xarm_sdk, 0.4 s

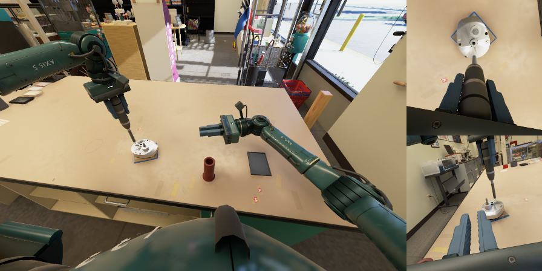R 497 66 149, -22 97 -6, 97 22 0, 12. L 500 366 201, 1 1 -100, -84 55 0, 32. Base. Camera 111 11 501, 72 10 -69, 14 -99 0
right.set_servo_cartesian([496.9, 66.2, 149.4, -177.2, -86.5, 100.1])
right.set_gripper_position(92)
left.set_servo_cartesian([499.8, 365.9, 201.1, -179.7, 0.7, -123.1])
left.set_gripper_position(247)
base.move(0.0, 0.0, 0.0)

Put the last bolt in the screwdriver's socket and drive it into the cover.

right.set_servo_cartesian([496.8, 66.1, 149.5, -178.1, -86.6, 101.1])
left.set_servo_cartesian([499.4, 366.1, 193.5, -179.7, 0.6, -123.1])
left.set_gripper_position(0)
base.move(0.0, 0.2, 0.0)
